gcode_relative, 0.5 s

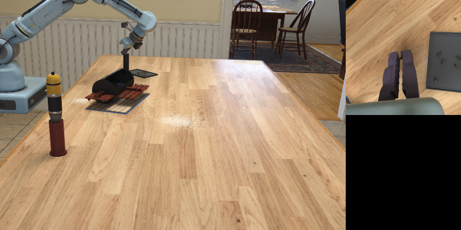R 543 223 124, -57 28 -77, 43 90 1, 6. Base. Camera 844 -1648 488, -3 94 -34, 100 4 3

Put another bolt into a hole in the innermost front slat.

G91 G1 X-19.5 Y-107.4 Z31.1 A-5.5 B-12.1 C22.6 S3.3
